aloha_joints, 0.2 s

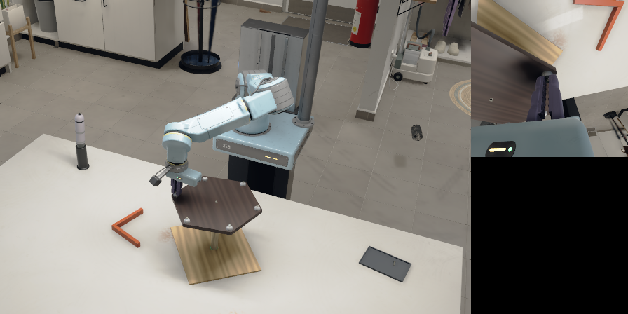R joints -34 66 -71 91 39 83 111, 622 -48 219, 0 -4 -100, -7 -100 4, 6. Torso joints 590. Base. Camera 1850 565 1266, -79 -27 -56, -36 93 6
[-0.585, 1.151, -1.238, 1.595, 0.683, 1.454, 1.931, 0.08, 0.590, 0.000, 0.000, 0.000]

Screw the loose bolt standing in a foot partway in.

[-0.601, 1.229, -1.334, 1.582, 0.708, 1.585, 2.320, 0.00, 0.589, 0.000, 0.000, 0.000]
